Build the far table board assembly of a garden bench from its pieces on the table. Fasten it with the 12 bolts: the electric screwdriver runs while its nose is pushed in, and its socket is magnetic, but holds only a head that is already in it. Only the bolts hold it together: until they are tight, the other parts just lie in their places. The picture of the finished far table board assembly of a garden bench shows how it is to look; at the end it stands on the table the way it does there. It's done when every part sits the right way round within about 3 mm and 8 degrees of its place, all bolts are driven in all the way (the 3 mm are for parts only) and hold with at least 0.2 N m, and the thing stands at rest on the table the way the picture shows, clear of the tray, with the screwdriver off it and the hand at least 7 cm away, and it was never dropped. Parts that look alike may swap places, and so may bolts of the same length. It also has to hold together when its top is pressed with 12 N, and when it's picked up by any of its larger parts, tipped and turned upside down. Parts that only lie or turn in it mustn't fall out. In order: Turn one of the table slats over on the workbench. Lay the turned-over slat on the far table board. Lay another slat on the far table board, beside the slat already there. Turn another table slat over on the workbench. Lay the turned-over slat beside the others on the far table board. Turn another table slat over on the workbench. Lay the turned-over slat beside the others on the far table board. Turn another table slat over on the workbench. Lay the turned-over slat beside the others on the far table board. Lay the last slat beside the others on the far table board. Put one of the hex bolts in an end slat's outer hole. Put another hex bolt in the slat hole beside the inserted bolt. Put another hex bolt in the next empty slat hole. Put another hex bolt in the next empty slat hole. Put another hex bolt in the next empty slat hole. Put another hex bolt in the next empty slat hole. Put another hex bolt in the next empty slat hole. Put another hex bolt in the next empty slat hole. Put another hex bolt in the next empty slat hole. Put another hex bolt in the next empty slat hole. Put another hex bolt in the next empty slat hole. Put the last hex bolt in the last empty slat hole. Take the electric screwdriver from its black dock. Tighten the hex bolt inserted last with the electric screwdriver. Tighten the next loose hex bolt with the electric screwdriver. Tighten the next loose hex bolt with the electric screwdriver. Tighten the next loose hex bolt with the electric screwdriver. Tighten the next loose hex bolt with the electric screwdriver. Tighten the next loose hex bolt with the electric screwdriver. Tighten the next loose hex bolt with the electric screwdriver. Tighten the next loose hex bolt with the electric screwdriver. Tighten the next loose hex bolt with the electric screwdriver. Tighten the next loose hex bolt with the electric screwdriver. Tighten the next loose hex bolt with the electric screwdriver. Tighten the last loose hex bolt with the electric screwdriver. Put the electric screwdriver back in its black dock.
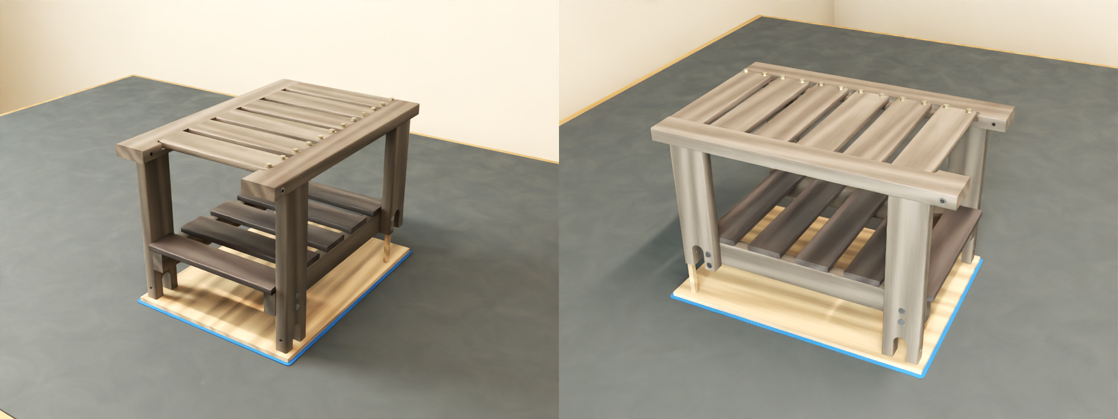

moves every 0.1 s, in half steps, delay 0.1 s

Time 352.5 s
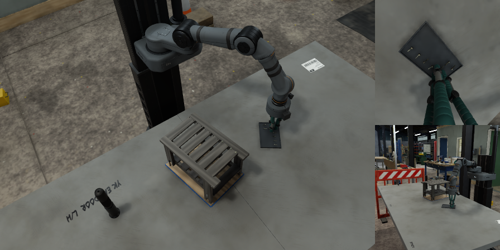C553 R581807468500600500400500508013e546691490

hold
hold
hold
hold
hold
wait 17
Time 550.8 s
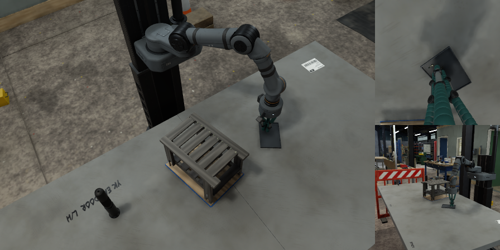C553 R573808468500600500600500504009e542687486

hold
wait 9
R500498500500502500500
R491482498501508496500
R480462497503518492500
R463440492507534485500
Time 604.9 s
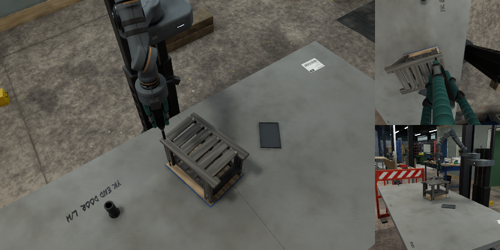C553 R458720421500600500405500531037e446606462

R527498531500492500500
R546496551500488500500
R563496569500486500500
R568498578500484500500
R570502579503482500500
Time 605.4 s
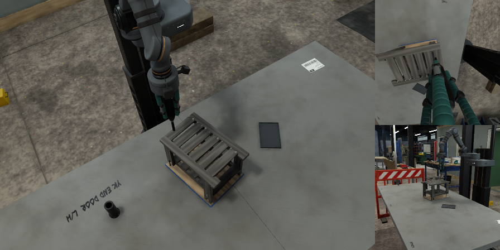C553 R471720435500600499402500520037e453602470

R565506576503482500500
R560512569501484498500
R545518553501488498500
R528520532503492500500
R512512514
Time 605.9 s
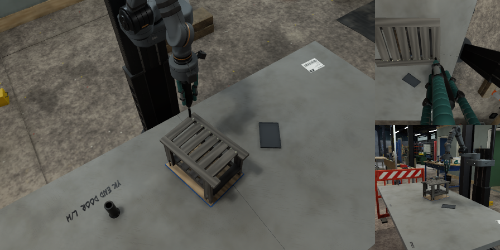C553 R485725451500600500400500507037e464601475

hold
hold
hold
R500498500
hold
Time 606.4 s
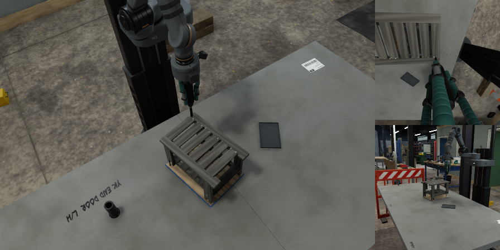C553 R485725451500600501400500507037e465602475

hold
R500496500498500499500
hold
hold
hold
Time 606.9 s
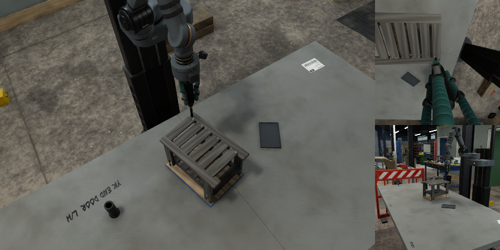C553 R486725451501600500400501507037e464601475

hold
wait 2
R499498502
R495502504
R491504508
R489502511
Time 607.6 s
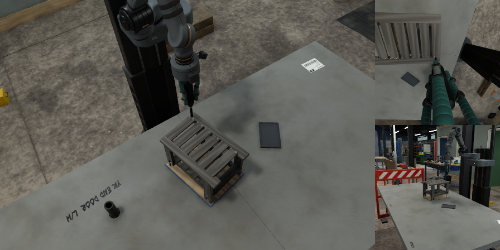C553 R485726452501600500400501507037e464601475

R490502510499500502500
R490502510
R492502507
R495500504502500501500
hold
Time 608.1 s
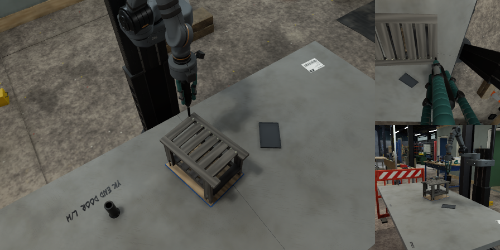C553 R482727454500600500400500507037e464601475

hold
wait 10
R502498501
R503502500
R504504501
R503506500
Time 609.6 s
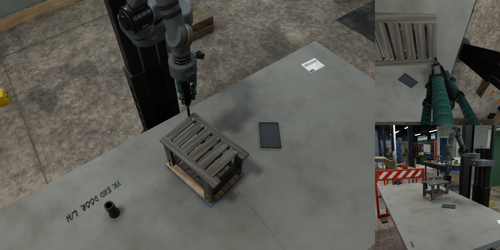C553 R483728454500600500400500507037e465602474

R500506500
R499506502
hold
R500506500
hold
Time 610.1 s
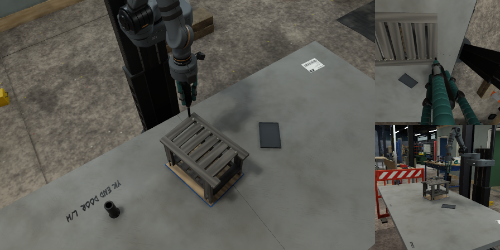C553 R483728454500600500400500507037e466602474

hold
hold
R500504500
hold
hold
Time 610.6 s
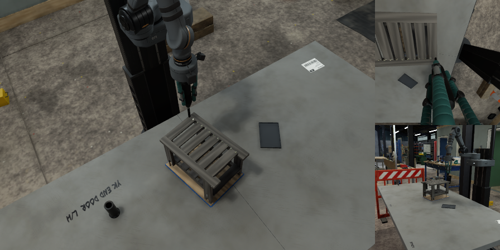C553 R483729454499600500400499507037e466603474

R502504501
R502506501
hold
hold
hold
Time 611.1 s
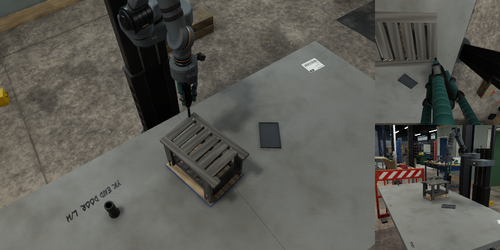C553 R483729454499600500400499507037e466603473

R500504500
hold
hold
hold
hold
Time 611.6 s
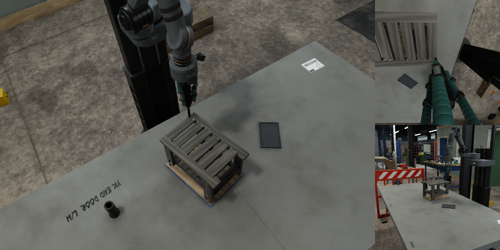C553 R483729454499600500400499507037e466603473

hold
hold
hold
hold
hold
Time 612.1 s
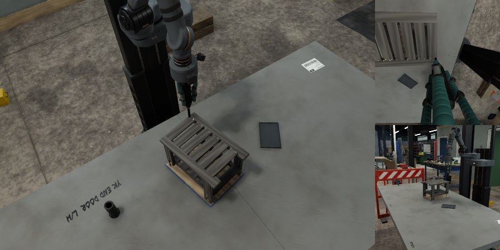C553 R483729454499600500400499507037e466603473

hold
hold
hold
hold
hold
